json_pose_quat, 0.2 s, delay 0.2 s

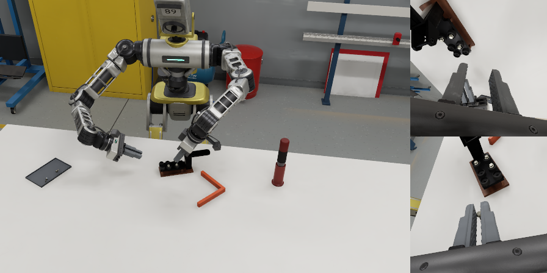R 472 -121 76, -15 84 -51, 98 8 -16, 8. L 560 50 148, -19 -46 -87, 93 -37 0, 32. Base. Camera 1684 150 1055, -81 -1 -59, -3 100 2
{"right": {"position": [0.472, -0.121, 0.076], "rotation": [0.407, -0.619, -0.612, -0.278], "gripper": 0.008}, "left": {"position": [0.560, 0.050, 0.148], "rotation": [0.145, 0.801, 0.540, -0.214], "gripper": 0.032}, "base": [0.000, 0.000, 0.000]}

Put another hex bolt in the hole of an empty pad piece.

{"right": {"position": [0.470, -0.039, 0.078], "rotation": [0.472, -0.525, -0.598, -0.379], "gripper": 0.000}}
